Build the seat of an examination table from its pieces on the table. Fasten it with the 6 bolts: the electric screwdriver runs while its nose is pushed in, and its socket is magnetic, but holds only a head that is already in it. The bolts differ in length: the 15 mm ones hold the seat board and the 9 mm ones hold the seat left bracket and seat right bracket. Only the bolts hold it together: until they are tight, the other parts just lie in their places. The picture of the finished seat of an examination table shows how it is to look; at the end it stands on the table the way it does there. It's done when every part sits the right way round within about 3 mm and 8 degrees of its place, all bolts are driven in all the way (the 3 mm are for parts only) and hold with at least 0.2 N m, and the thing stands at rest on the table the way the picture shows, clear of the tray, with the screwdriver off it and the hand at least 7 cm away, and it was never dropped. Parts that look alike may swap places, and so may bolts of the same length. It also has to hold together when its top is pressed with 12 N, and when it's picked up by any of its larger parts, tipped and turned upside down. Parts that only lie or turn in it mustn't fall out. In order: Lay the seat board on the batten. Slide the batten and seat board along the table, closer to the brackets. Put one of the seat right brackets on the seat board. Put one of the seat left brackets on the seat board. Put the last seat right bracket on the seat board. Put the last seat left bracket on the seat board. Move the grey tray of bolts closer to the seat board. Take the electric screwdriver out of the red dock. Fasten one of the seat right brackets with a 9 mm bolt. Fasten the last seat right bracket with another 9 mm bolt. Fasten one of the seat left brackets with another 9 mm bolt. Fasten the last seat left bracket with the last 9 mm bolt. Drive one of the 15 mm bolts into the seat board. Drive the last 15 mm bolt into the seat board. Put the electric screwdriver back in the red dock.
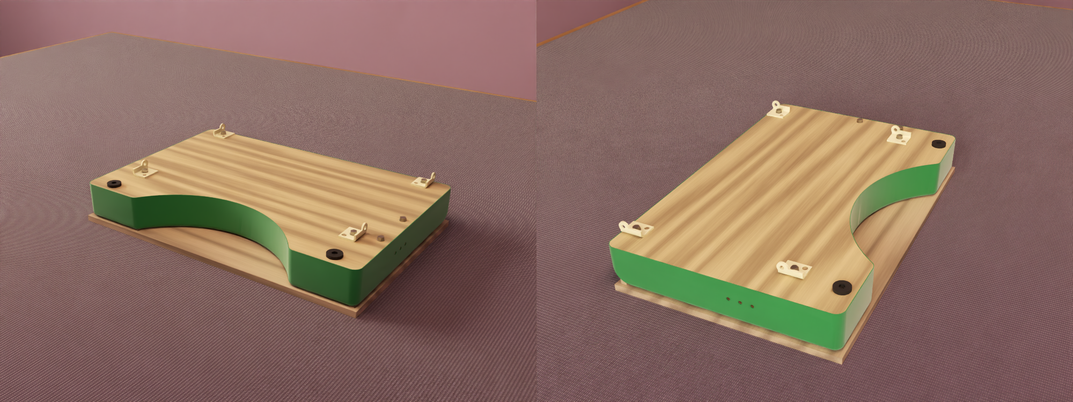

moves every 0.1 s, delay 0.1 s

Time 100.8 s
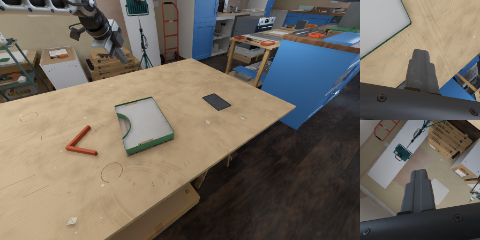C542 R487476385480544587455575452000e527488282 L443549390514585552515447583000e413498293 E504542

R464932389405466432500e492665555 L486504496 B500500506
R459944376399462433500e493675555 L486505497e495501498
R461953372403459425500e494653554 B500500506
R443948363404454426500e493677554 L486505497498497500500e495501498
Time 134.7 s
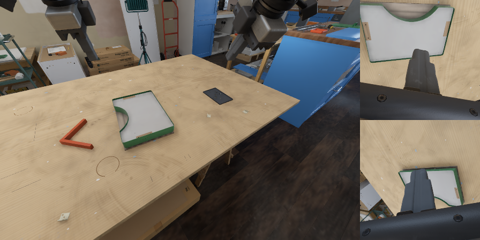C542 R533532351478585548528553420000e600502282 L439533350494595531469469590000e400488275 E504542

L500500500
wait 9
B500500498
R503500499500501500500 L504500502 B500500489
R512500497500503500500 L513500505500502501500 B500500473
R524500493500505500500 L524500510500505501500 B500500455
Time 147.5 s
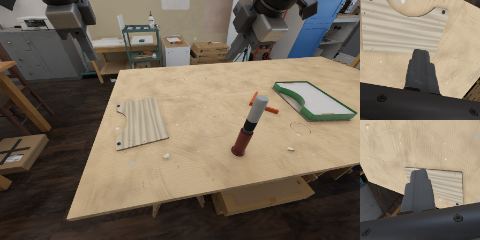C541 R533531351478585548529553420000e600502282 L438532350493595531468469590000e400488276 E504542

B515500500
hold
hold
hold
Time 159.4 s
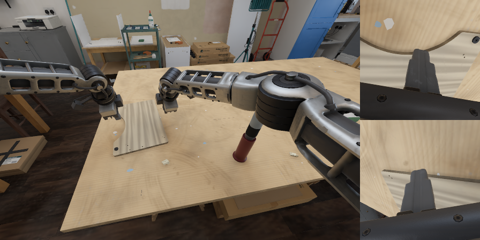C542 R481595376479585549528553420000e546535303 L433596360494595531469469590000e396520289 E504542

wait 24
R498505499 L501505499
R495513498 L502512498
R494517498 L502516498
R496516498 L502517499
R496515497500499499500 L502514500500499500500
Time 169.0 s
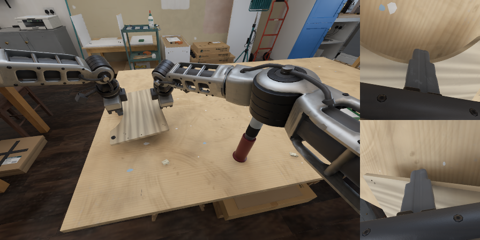C542 R478587376482585550530553420000e542532302 L438589360490595529466469589000e399518291 E504542

R495466495 L522461504
R501468495 L528464505e512483504
R509475495 L536472505502503496500
R516482494499498503500 L542480506502504496500
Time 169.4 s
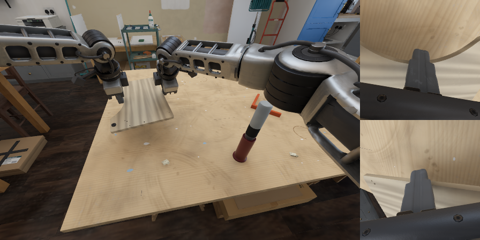C542 R485573377482585550529553420000e550523303 L445574361490595529466469589000e403510292 E504542

R520490494499499503500e528490499 L546487508501505497500
R522496495498499503500 L548492508502505497500
R522500495498499504500 L549496507502505496500e529496514
R522500494499499504500 L549496507502505496500
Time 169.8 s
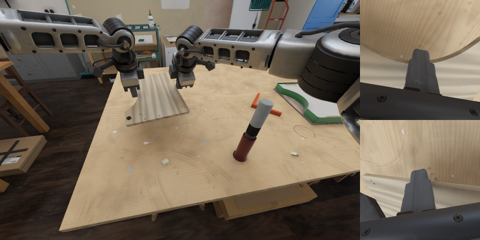C542 R501570378484585550527553419000e563519302 L459571364490595529469469590000e414508298 E504542

R521501494499499504500 L549497506502505496500
R521501496499499503500 L549499505502505496500
R521500497499499503500 L549498505502505496500
R522500498 L549497506501505496500
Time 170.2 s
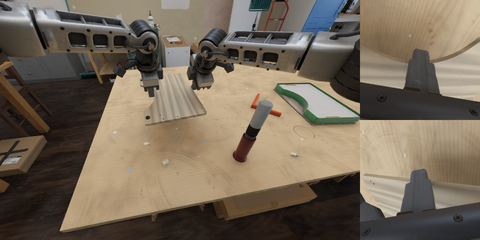C542 R514571379486585551524553418000e572519301 L473572366491595530472469591000e423509302 E504542

R522500497499499504500 L549497506501505496500
R522501497499499504500 L549498505502505496500
R521500497499499503500 L549499504502505495500
R521501497499499503500 L549500505501505495500
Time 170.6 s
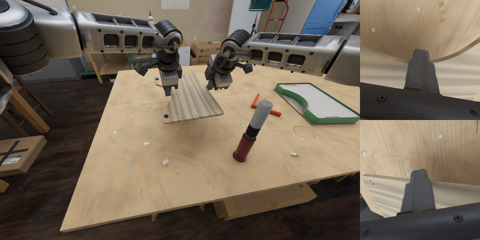C542 R530572380487585551521553418000e583520298 L488572369492595530475469592000e436510306 E504542

R521505497500499503500 L548503504501505496500
R520511498500498504500 L547508502
R516517498 L543514501
R511521497 L538520500
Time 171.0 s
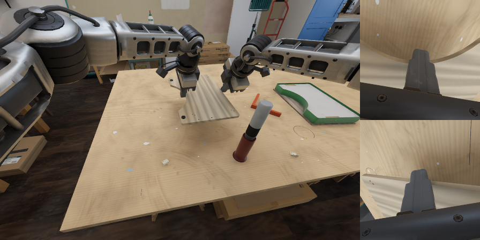C542 R545575381488585551519553417000e592522294 L503576371493595530478469593000e451515307 E504542

R504525497500496503500 L532524498501502496500
R499528497500495503500 L527527497501501496500
R496529497499495503500e501512500 L524528497501500496500
R495528497499495503500 L523529497
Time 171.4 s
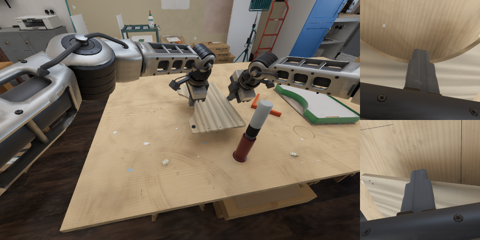C542 R553587381487585551520553417000e596528292 L511587371493595530477469592000e461522307 E504542

R493526496500495503500 L522527497501501496500
R492525495 L521524497501500496500
R490522496500496504500 L518518498
R487518497 L514514498
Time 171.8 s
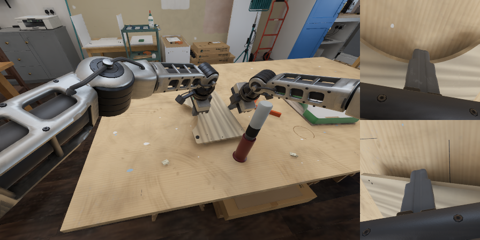C542 R557600381486585551522553418000e597535291 L515600370492595530474469592000e468532306 E504542

R485514498499496503500 L512512499
R484512498 L512511500
R484508497 L512507500
R484503497
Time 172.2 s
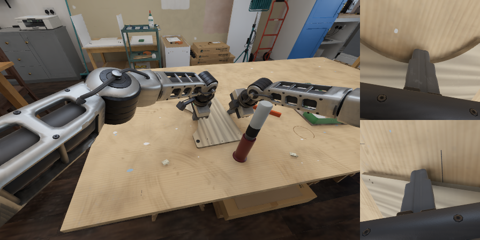C542 R557605381486585550523552418000e596537292 L515606370492595530474469592000e469535305 E504542

hold
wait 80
R487499498 L509498499
R493499499 L504498497
R498498500 L499497497
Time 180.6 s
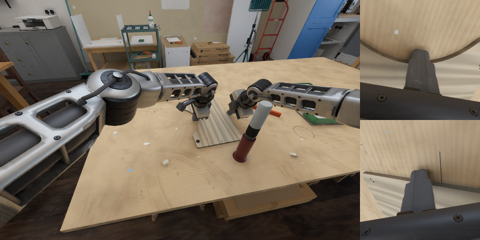C542 R557605381486585550523552418000e596538292 L515606370492595530474469592000e468535306 E504542

R504496501 L493495497
R509489502 L490489498
R510480502500500501500 L490481499
R507471501 L493472499
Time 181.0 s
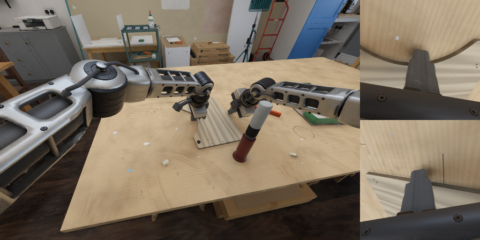C542 R559603382483585549523552418000e597538291 L513604369495595531475469592000e462531307 E504542

R504465501 L494467498
R503462501 L496463499500500500500
R501458501 L498460500
R500456500 L499458501
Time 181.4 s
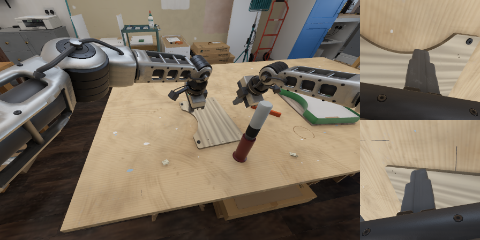C542 R561589382482585550523553418000e600532290 L510590368496595531475469592000e456523308 E504542

R500457500 L500457501
R500457500e498478499 L500457500
R501456501 L500457500
R501455500 L499457500
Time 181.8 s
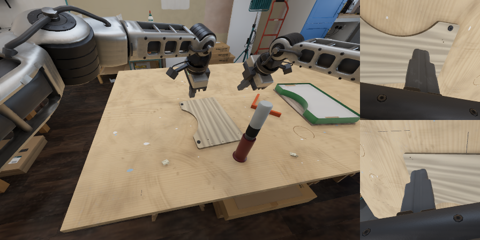C542 R561570382482585550523553418000e600523289 L510571368496595531475469592000e456514306 E504542

R499456499 L500456500
R497458495501500500500 L497457499501501500500
R494459490502501500500 L491459497502503499500e492477493
R489463481504503501500 L481464494503506499500
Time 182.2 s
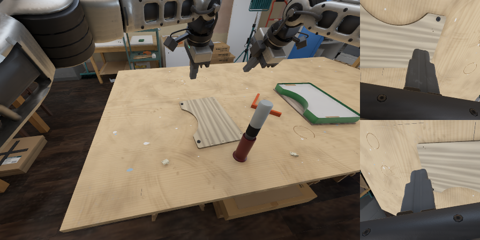C542 R560551382482585550523553419000e598515288 L509552368496595531475469592000e457506304 E504542

R484469471506504502500 L471469491504509499500
R480477464507504502500 L462476489505511499500
R478483460507505503500 L457483487507513499500
R477487460507505503500e516490479 L455487487508514499500
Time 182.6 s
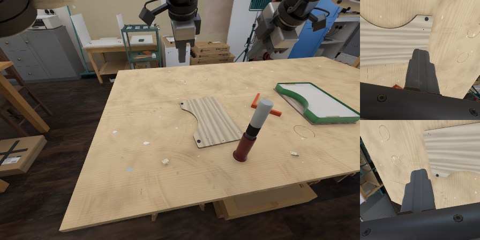C542 R554536370483580558518560422000e605508281 L498538364502593537486463592000e440496300 E504542

R479488463507504503500 L456488487507514499500
R483490471505503502500 L458489488507513500500
R489493480503502502500 L461492489507511500500
R494496489502501501500 L469493491506509500500
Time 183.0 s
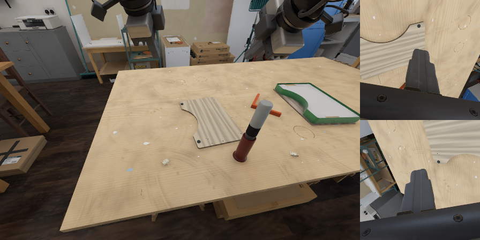C542 R546532354484573567510568428000e610505274 L479533358511588547504452588000e414495292 E504542

L478495494504506500500
L488497497502503500500
hold
hold
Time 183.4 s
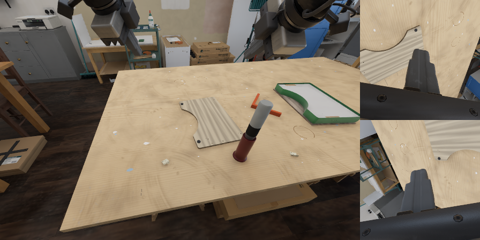C542 R545530351484571568509570429000e611505273 L469530355516584552513446583000e402498286 E504542

hold
hold
hold
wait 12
B500500502
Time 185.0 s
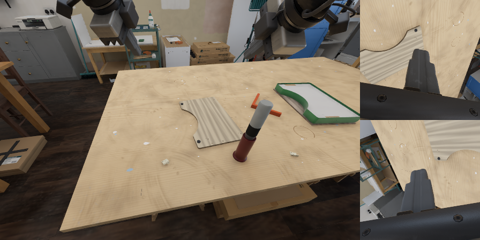C542 R545530351484571568509570429000e611505273 L469530355516584552513446583000e402498286 E504542

R497500501500499500500 L497500499 B500500508
R492500503500498500500 L491500498500498500500 B500500517
R486500505500497500500 L485500497500497500500 B500500526
R483500505500497500500 L482500496500497500500 B500500534
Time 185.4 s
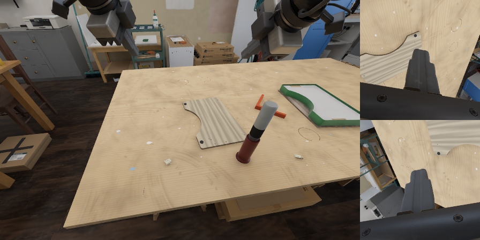C542 R542531352483571568510570429000e611505273 L466530355515584552511446584000e402499286 E504542

R481500505500496500500 L482500495500496500500 B500500542
R482500505500496500500 L482500495500496500500 B500500550
R483500505500497500500 L483500495500496500500 B500500557
R484500504500497500500 L484500495500497500500 B500500563
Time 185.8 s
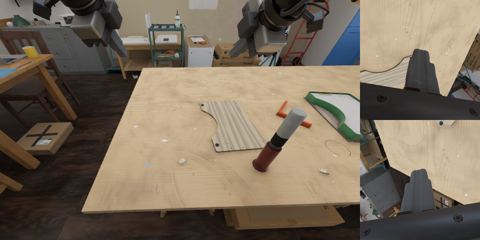C542 R535531354479572567514570430000e607504276 L458530353512584553507446584000e398500284 E504542

R485500503500497500500 L486500495500497500500 B500500568
R487500503500497500500e493496505 L487500496500497500500 B500500573
R488500503500497500500 L489500496500497501500 B500500577
R490499502 L491500497 B500500580
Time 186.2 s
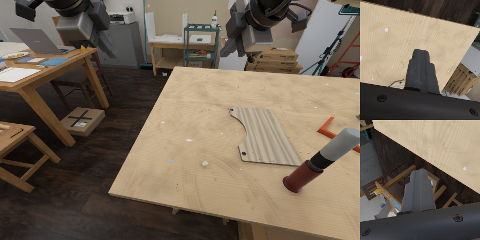C542 R528531356476572565518569430000e601503282 L452531350509584553503446584000e392502277 E504542

R493500501500499500500 L493500497500499500500 B500500581
R495500501501499500500 L494500498499499500500 B500500582
R497500500 B500500582
R498500500500499500500 L499499499500499500500 B500500581
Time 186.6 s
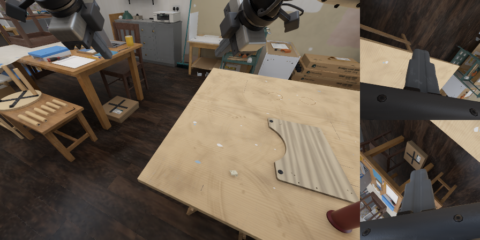C542 R526531356475572565519570431000e602503279 L450531349509584553501447585000e393502280 E504542

R501500500 L501500500 B500500579
R503499499500501500500 L503500501500501500500 B500500576
R505499499 L505500502 B500500572
R508500499500501500500 L507500502500501500500 B500500567
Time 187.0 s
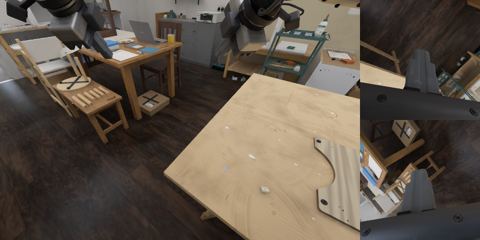C542 R526531356475572565519569430000e602503280 L450531350509584553502447585000e392502279 E504542

R510500498500502501500 L509500503500502500500 B500500561
R511500497500503501500 L511500504500503500500 B500500555
R513500497500503500500 L513500504500503500500 B500500548
R515500497500503500500 L514500504500503500500 B500500540
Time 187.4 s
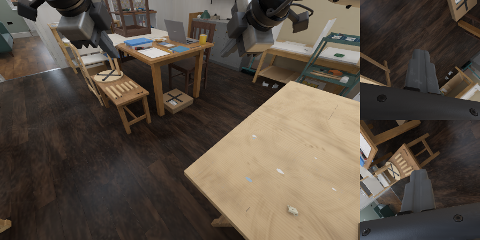C542 R530531355477572566516570430000e603503279 L454531351511584553504447584000e394502281 E504542

R516500496500503500500 L516500505500503500500 B500500532
R517500495500503500500 L517500505500503500500e511493507 B500500523
R518500495500504500500 L518500505500504500500 B500500514
R519500494500504500500 L519499505500504500500 B500500506
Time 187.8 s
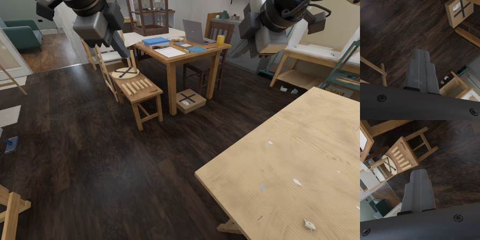C542 R537531354480572567513570429000e607504277 L461531353513584552508447584000e397500282 E504542

R516500495500503500500 L516500504500503500500 B496500505
R508500497 L509500502 B490500511
R497499500 L497499498 B483500520
R488499503500498499500 L488499496500498500500 B477499529
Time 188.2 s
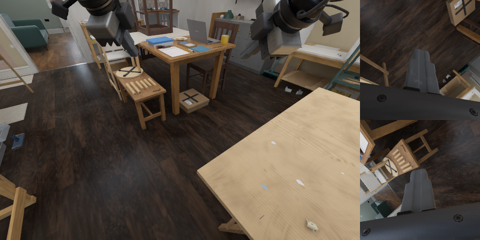C542 R542531352482572568510570429000e610505274 L466531355515584552511447584000e401499286 E504542

R484500504500497500500e491495508 L483500496500497500500 B470499536
R483500504500497500500 L483500495500496500500 B463499544
R482499503501497500500 L483499494501496500500 B457498551
R483500503500496500500 L483499495501497500500 B453497557
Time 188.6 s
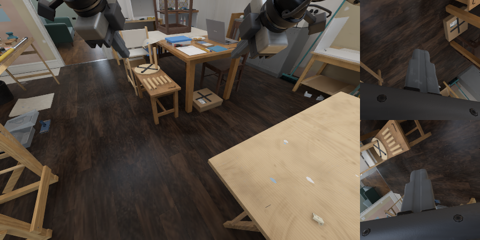C542 R536531354480572567513569429000e608504277 L460531353513584552507447584000e399500286 E504542

R486500503500496500500 L485500495500497500500 B448497562
R486499503500497500500 L486500496500497500500 B444497568
R486499502501498500500 L486499495500497500500 B440496573
R487499502501498500500 L488499495 B436495576
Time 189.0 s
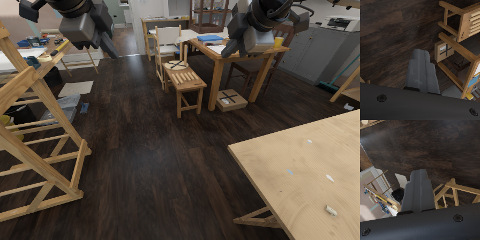C542 R529531355477572566517569430000e605503281 L453531351510584553504446584000e395502285 E504542

R491500502500498500500 L491499496500498500500 B434495579
R492500501500498500500 L493499497 B433495581
R494500501 L494500498500499501500 B432495582
R496500500 L496500498500499501500 B431495583
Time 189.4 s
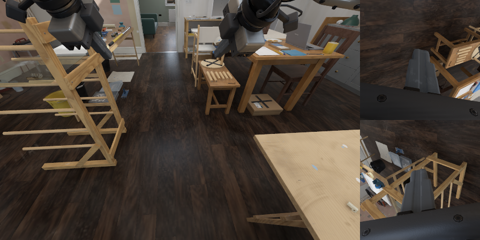C542 R525531356475572565519569431000e602503284 L449531350509584553501446584000e393503283 E504542

R498499499 B431495583
R500500500500499500500 B432495581
R502500500 L502500501 B434495579
R505500500500501501500 L504500502 B437495576
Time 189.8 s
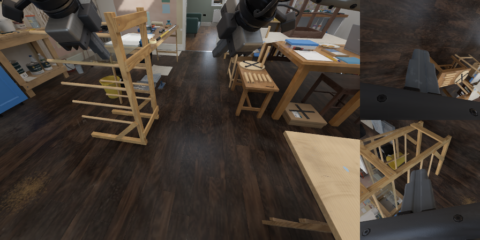C542 R524531356475572565519569431000e601503284 L448531349509584554501446584000e392503282 E504542

R507500499 L506500502499501500500 B440496573
R508501499500501500500 L508500503 B444497568
R509500498500502500500 L510500503500502500500 B448497563
R512500498500502500500 L511500504500502500500 B453497557
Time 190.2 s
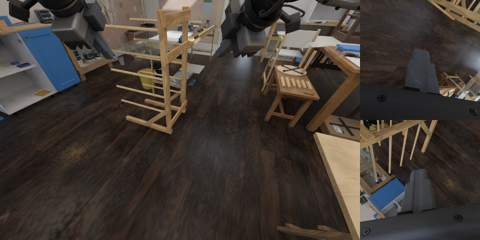C542 R527531356476572565518570430000e602504283 L451531350509584553502447585000e393503282 E504542

R514500498500502500500 L513500504500503500500 B458498550
R515501498500503500500e508499491 L515501505500503500500 B464499543
R515501497500503500500 L515501505500503500500e510495506 B470499536
R516500496500503500500 L516500505500503500500 B476499529
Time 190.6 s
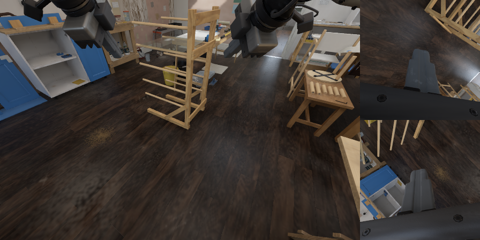C542 R533531355478571566515570430000e605503280 L457531352512584553506446584000e395501283 E504542

R518500496500504500500 L517500505500503501500 B483500520
R518501496500504500500 L518501505500504500500 B490500512
R518501496499504500500 L518501506500504500500 B497500504
R518501495499503500500 L518500505500504500500 B500500496
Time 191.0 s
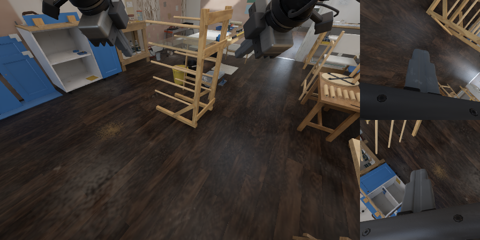C542 R540531353482571568511570429000e608504276 L464530354514584552510446584000e399499284 E504542

R516500495500503500500 L518500504500503500500 B501500489
R515500495500503500500 L516500503500503500500 B500500483
R514500495500503500500 L515500503500503500500 B499500477
R513500495500503500500 L514500503500503500500 B499500471
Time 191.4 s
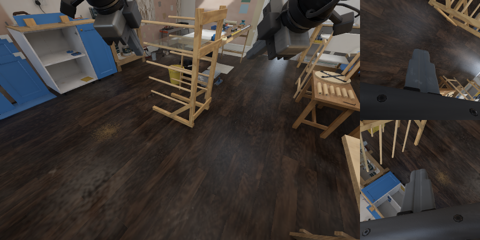C542 R547531351485572568508569428000e611505273 L471530356517584551515447583000e403498286 E504542

R513499494500503500500 L514500502500503500500 B500500465
R513500495500503500500 L514500502500503500500 B500500459
R513501495500503500500e506500491 L513500502500503500500 B500500453
R512500495500503500500 L513499502500503500500 B500500448
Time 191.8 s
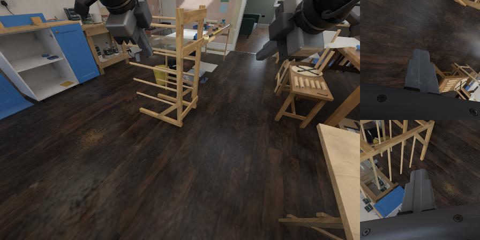C542 R553531349488572569505570428000e614507271 L477531357519584550518447583000e406498288 E504542

R511500495500503500500 L512500502 B500500443
R511500495500502500500 L512501501500502500500 B500500439
R510499495500502500500 L511500501501503500500 B500500434
R509499495500502500500 L510499501 B500500430
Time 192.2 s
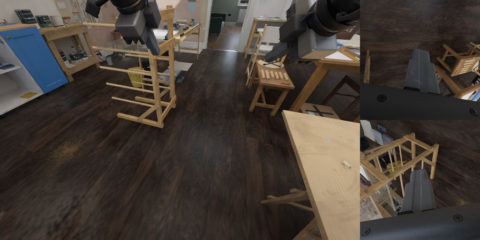C542 R558531346491571569502570428000e616507268 L482531358521585549521447582000e409498289 E504542

R509500496500502500500 L509500501500502500500 B500500426
R508501496500502500500 L509500500500502500500 B500500423
R507500496 L508500500 B500500421
R506500497500501500500 L506499501500501500500 B500500419
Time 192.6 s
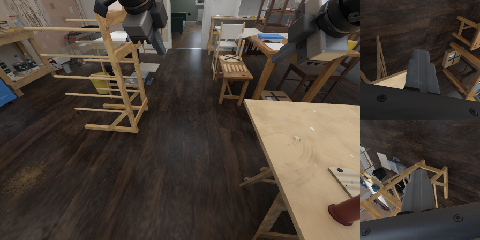C542 R561531345493571570500570428000e618509266 L486531358522584549524447581000e412497290 E504542

R504500498500501500500 L506499501 B500500417
R504500498 L505500500500501500500 B500500415
R504500498500501500500 L504500500500501499500 B500500415
R502500498 L502500500 B500500415
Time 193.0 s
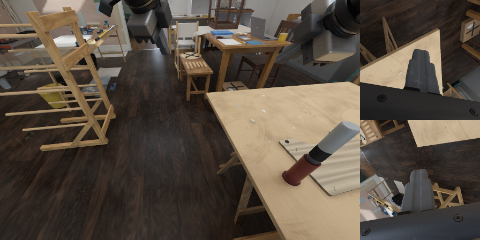C542 R563531344493571570498570429000e620510261 L489531358523584548525447581000e416497294 E504542

L501500500 B500500415
B500500415
B500500416
R499500501 L498500500 B500500418
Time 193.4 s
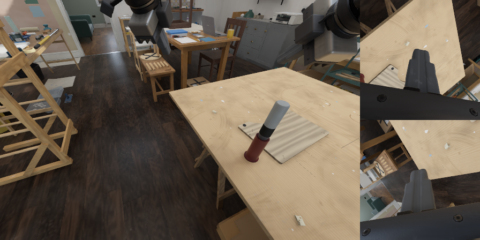C542 R564531343494571570498570429000e619510264 L489531358523584548525447581000e414497292 E504542

R497500502 L496500499 B500500421
R496500502 L495500499501499500500 B500500423
R495500502500499500500 L494500500 B500500426
R495500503 L494500500500499500500 B500500430
